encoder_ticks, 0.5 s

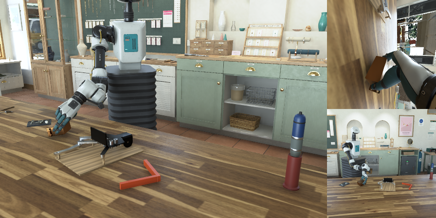R joints 32 4 68 -39 -66 8, 580 -397 38, -17 -60 -78, 96 -27 0, 81, tips 18 -1 125, 23 98 127, 7 91 125, -10 43 56, -22 42 51. Torso joints 308. Base. Camera 1915 -211 474, -94 21 -27, 22 98 0
2407,2097,2822,1600,1294,2138,81,18,-1,125,23,98,127,7,91,125,-10,43,56,-22,42,51,308,0,0,2048

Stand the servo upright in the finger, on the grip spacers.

2420,2163,2920,1834,1195,2195,65,15,36,124,23,86,129,6,70,122,-11,43,56,-22,42,51,308,0,0,2048
